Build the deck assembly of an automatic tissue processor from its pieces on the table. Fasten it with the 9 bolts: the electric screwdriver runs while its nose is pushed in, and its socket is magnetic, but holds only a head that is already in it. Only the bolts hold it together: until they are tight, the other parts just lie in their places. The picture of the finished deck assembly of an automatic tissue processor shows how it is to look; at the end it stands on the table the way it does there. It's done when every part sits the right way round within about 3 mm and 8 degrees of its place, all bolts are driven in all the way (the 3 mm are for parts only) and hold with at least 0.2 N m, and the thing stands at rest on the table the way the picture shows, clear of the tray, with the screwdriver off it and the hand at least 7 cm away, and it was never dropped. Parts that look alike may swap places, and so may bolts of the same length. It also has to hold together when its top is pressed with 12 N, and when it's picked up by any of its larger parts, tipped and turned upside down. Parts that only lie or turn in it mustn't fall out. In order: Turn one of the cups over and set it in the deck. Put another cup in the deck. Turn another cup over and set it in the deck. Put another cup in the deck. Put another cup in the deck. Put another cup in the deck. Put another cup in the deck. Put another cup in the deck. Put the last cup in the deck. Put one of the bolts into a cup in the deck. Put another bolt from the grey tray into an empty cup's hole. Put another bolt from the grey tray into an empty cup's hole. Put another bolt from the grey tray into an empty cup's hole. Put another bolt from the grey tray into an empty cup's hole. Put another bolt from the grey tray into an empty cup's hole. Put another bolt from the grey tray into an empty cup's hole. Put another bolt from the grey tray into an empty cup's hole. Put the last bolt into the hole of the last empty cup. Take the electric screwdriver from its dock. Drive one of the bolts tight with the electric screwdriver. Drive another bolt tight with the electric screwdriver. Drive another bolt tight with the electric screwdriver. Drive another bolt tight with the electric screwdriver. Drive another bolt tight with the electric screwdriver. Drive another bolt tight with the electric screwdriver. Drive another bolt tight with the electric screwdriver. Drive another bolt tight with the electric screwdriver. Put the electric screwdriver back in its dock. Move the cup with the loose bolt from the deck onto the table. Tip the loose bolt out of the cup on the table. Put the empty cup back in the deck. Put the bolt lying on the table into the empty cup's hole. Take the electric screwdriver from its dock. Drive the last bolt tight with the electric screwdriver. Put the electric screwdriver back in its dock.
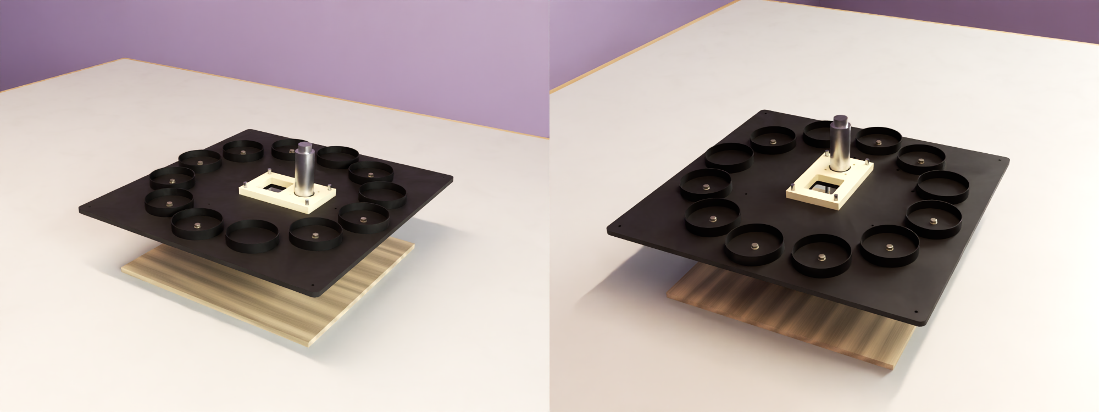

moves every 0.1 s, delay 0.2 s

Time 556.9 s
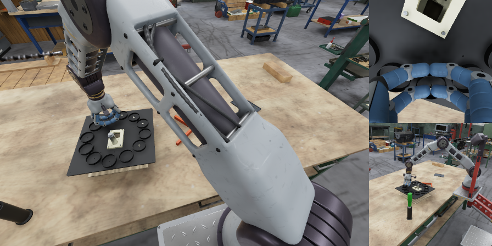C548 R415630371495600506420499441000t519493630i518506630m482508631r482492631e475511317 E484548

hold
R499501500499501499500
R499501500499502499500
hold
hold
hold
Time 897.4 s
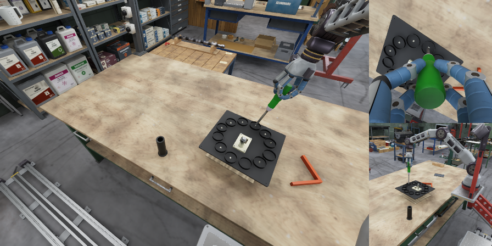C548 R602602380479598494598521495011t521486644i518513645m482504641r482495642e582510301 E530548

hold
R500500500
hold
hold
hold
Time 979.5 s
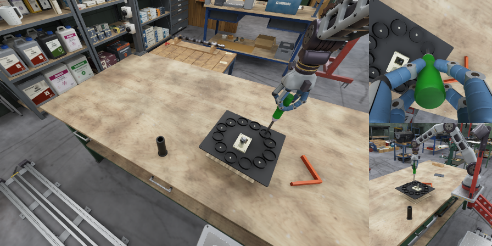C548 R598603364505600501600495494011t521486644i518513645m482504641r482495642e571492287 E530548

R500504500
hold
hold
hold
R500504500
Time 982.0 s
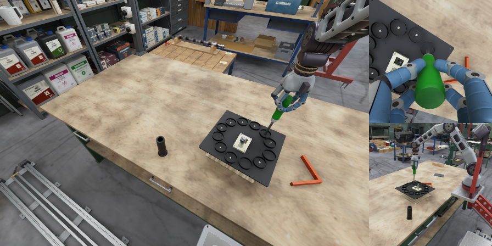C548 R598604365505600501600495494011t521486644i518513645m482504641r482495642e571492287 E530548

hold
hold
hold
hold
hold
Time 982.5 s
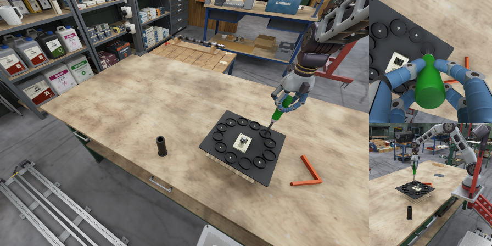C548 R598604365505600501600495494011t521486644i518513645m482505641r482495642e571492288 E530548

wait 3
R500500500
R500496500
R500495499
R500494500
R500491500
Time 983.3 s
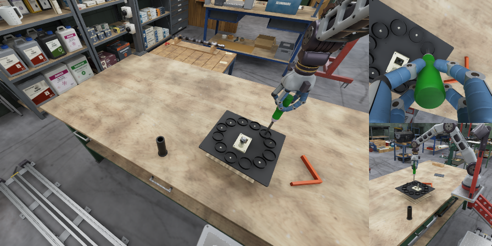C548 R598603365505600501600495494011t521486644i518513645m482505641r482495642e571492287 E530548

R499489500
R496490495498500501500
R492488488496500501500
R487488480494500501500
R484489474492500501500
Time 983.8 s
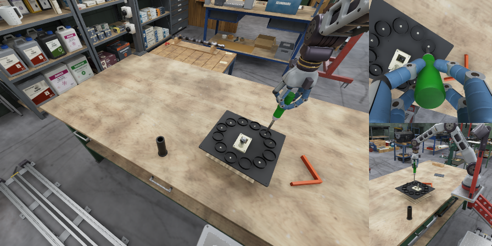C548 R597599363504600499600496494011t521486644i518513645m482504641r482495642e570491285 E530548

R482494471490500502500
R481499470490500502500
R481505471490500502500
R482509471490501502500
R485511476491501502500
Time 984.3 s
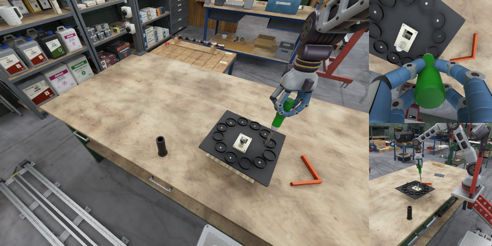C548 R588596348502599484600498495011t521486644i518513645m482504641r482495642e566486280 E530548

R489508482494500501500
R494505491497500501500
hold
hold
hold
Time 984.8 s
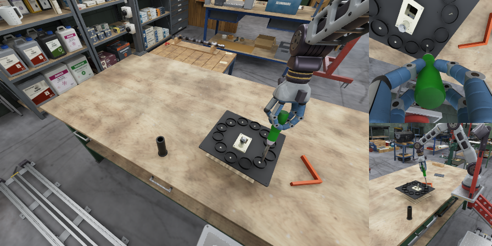C548 R582601338499596473600499494011t521486644i518513645m482504641r482495642e564486280 E530548

hold
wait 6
R498499497501500499500
R496498493503499498500
R493497488506499497500
R491497485507499496500
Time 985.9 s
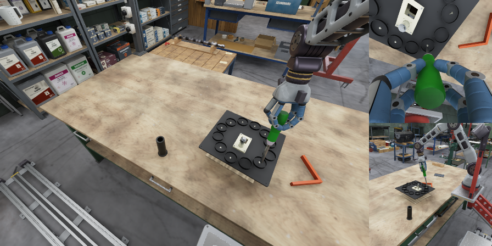C548 R581601337500596474600499494011t521486644i518513645m482504641r482495642e564485280 E530548

R490497483508499495500
R490498484509499494500
R491497485508500495500
R492498487506500496500
R495498491504500497500
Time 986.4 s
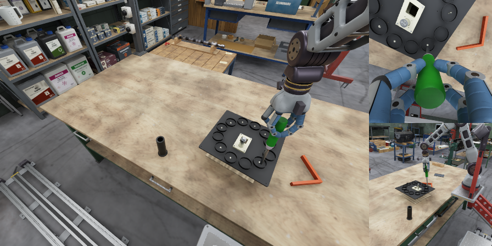C548 R577600330509599488599490495011t521486644i518513645m482504641r482495642e559478268 E530548

hold
R499499499
hold
hold
hold
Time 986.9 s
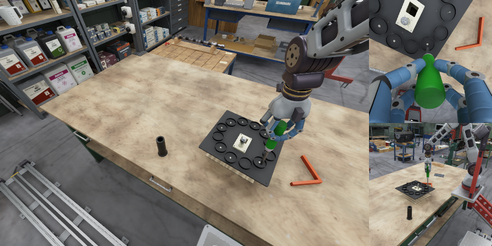C548 R575600327512599493599487494011t521486644i518513645m482504641r482495642e557475262 E530548

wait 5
R500499501501500500500
hold
R500499502501500500500
R501500503501499500500
R501501503502499499500
R500502503
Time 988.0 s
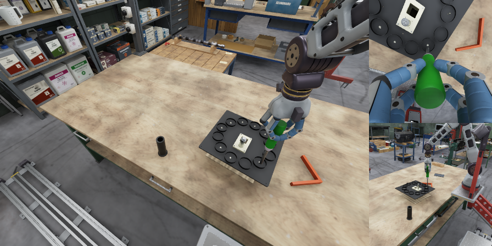C548 R575600328512599494599488494011t521486644i518513645m482504641r482495642e557475262 E530548

R499502502501500500500
hold
hold
hold
hold
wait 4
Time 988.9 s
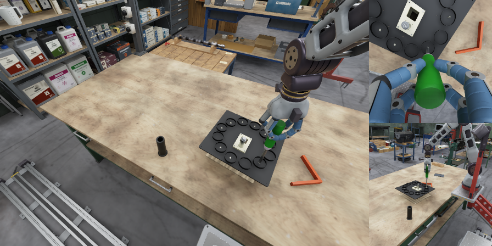C548 R575601329513599496599487495011t521486644i518513645m482504641r482495642e557475262 E530548

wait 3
R500500500
hold
R500501500
hold
R500500500
R500500500
hold
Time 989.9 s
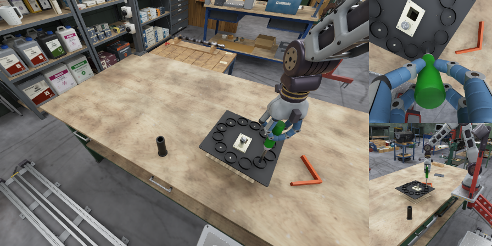C548 R575602329513599496599487495011t521486644i518513645m482504641r482495642e557475263 E530548

R500500500
R500500500
R500501500
hold
R500501500
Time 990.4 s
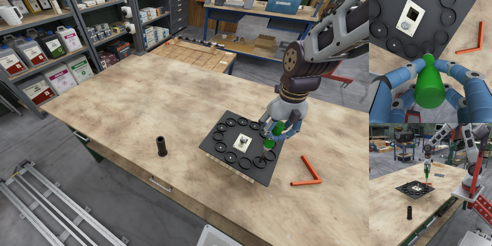C548 R575602329513599496599487495011t521486644i518513645m482504641r482495642e557476263 E530548

hold
R500500500
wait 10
R500502500
R500503500
R500504500
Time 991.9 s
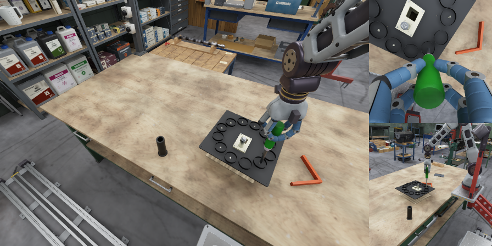C548 R575602329513599496599487495011t521486644i518513645m482504641r482495642e557476263 E530548

R500504499
hold
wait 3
R500501500
R500500500
hold
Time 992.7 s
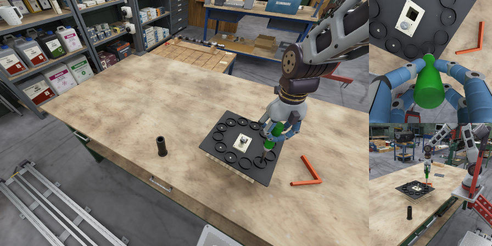C548 R575603329513599496599487495011t521486644i518513644m482504641r482495642e557476264 E530548

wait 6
R500503500
R500504500
R500504500
hold
hold
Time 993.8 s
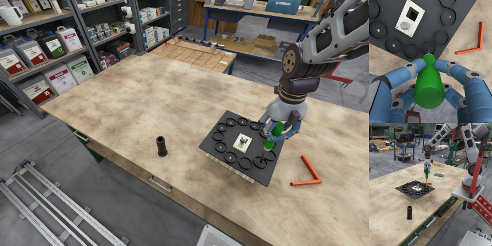C548 R575603329513599496599487495011t521486644i518513644m482504641r482495642e557476264 E530548

hold
hold
R500501499
R500500499
hold
hold
R500501500
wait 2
R500502500
hold
R500503500
R501505500
hold
